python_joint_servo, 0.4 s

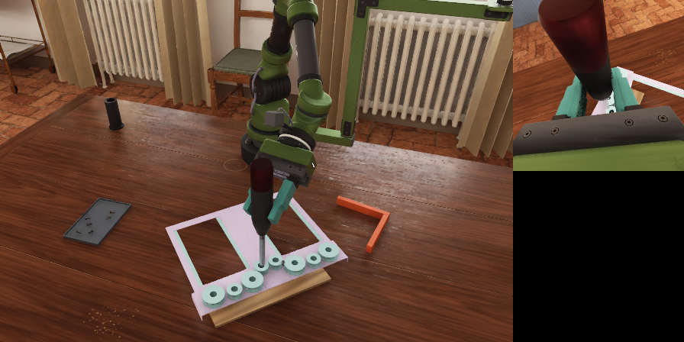R joints -51 16 -22 113 -95 35 -75, 498 161 989, 85 -15 -51, -17 -98 0, 38. Camera 1028 359 1478, -76 -30 -58, -35 93 -1
arm.servo_j([-0.890, 0.278, -0.389, 1.975, -1.650, 0.602, -1.305])
arm.gripper.move(0.038)

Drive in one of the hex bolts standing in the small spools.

arm.servo_j([-0.901, 0.262, -0.395, 2.026, -1.721, 0.606, -1.230])
arm.gripper.move(0.000)
